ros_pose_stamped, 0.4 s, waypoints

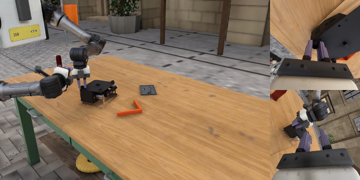R 529 -168 1010, -34 94 1, 25 8 97, 32. L 459 2 874, 0 0 -100, 76 65 0, 19. Base. Camera 1286 -961 1363, -42 82 -39, 89 45 -2
right_pose: {position: {x: 0.5287, y: -0.1680, z: 1.0103}, orientation: {x: 0.031, y: -0.704, z: -0.676, w: 0.214}}
right_gripper: {position: 0.0325}
left_pose: {position: {x: 0.4588, y: 0.0018, z: 0.8745}, orientation: {x: 0.419, y: 0.908, z: 0.000, w: 0.002}}
left_gripper: {position: 0.0185}
base: {forward: 0.0000, left: 0.0000, turn_left: 0.000}

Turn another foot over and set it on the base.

left_pose: {position: {x: 0.4588, y: 0.0018, z: 0.8755}, orientation: {x: 0.419, y: 0.908, z: 0.000, w: 0.002}}
left_gripper: {position: 0.0305}
